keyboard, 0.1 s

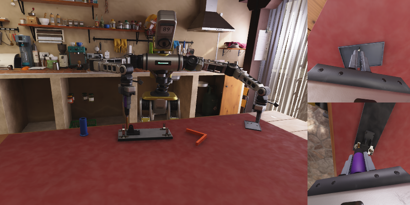R -145 339 1044, 0 100 0, 61 0 -79, 30. L 727 475 1210, -1 100 0, -67 -1 -74, 8. Base. Camera 1274, 1 29 96, 100 -3 0

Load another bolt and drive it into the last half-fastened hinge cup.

R> x30 L> d1 f1 k1 q1 l1
